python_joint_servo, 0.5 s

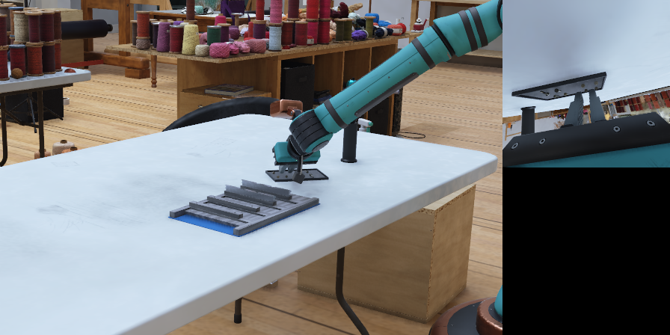R joints -28 5 123 -67 52 113, 691 152 30, 60 -51 -61, 65 76 0, 13. Base. Camera -409 1958 572, 54 -80 -25, -83 -56 2
arm.servo_j([-0.494, 0.086, 2.142, -1.176, 0.912, 1.967])
arm.gripper.move(0.013)
base.move(0.000, 0.000, 0.000)

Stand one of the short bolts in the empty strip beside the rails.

arm.servo_j([-0.496, 0.093, 2.152, -1.185, 0.907, 1.985])
